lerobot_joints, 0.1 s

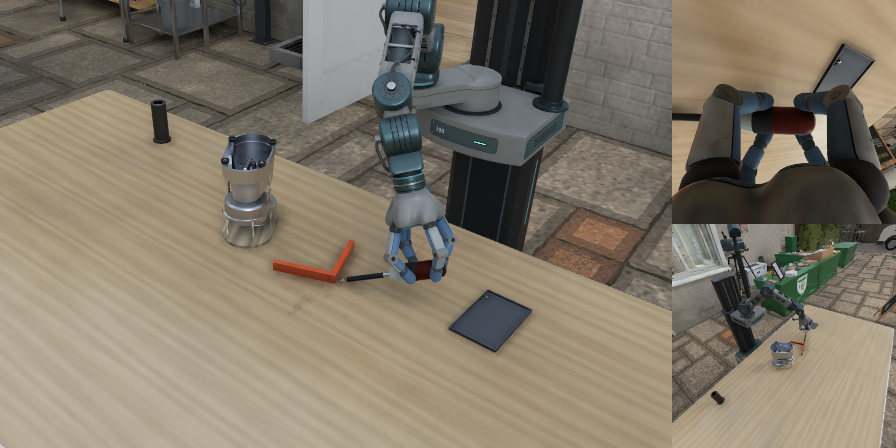R joints 30 -54 48 84 -20 29 -26, 641 227 66, 14 39 -91, 43 81 41, 47, tips 0 -32 156, 31 0 156, 0 34 155, -33 0 156. Torso joints 563. Base. Camera 1651 741 888, -68 -49 -54, -60 80 3
{"j1.pos": 30.2, "j2.pos": -54.4, "j3.pos": 47.6, "j4.pos": 84.1, "j5.pos": -20.0, "j6.pos": 29.4, "j7.pos": -25.6, "grip.pos": 29, "thumb_x.pos": 0.0, "thumb_y.pos": -31.7, "thumb_z.pos": 155.9, "index_x.pos": 30.6, "index_y.pos": 0.0, "index_z.pos": 156.1, "middle_x.pos": 0.0, "middle_y.pos": 33.9, "middle_z.pos": 155.4, "ring_x.pos": -33.1, "ring_y.pos": 0.0, "ring_z.pos": 155.8, "t1.pos": 563.5, "forward.pos": 0.0, "left.pos": 0.0, "turn_left.pos": 0.0}

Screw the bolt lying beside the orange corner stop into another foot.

{"j1.pos": 28.3, "j2.pos": -51.6, "j3.pos": 48.9, "j4.pos": 81.1, "j5.pos": -21.5, "j6.pos": 33.7, "j7.pos": -25.2, "grip.pos": 20, "thumb_x.pos": -1.0, "thumb_y.pos": -7.8, "thumb_z.pos": 144.1, "index_x.pos": 2.6, "index_y.pos": -12.0, "index_z.pos": 142.1, "middle_x.pos": -9.0, "middle_y.pos": 6.9, "middle_z.pos": 143.4, "ring_x.pos": 5.7, "ring_y.pos": -10.0, "ring_z.pos": 132.8, "t1.pos": 563.5, "forward.pos": 0.0, "left.pos": 0.0, "turn_left.pos": 0.0}
